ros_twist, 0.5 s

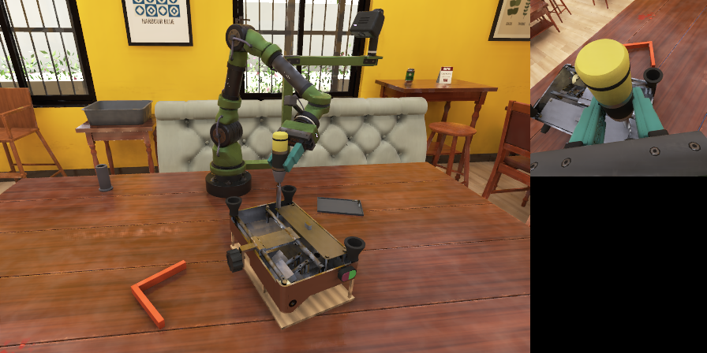R 354 128 238, 59 -58 -56, -71 -71 -1, 37. Camera 1075 -6 535, -90 12 -42, 13 99 1

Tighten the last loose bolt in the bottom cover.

twist: {linear: {x: 0.003, y: -0.002, z: -0.003}, angular: {x: 0.00, y: 0.00, z: 0.00}}
gripper: {position: 0.028}
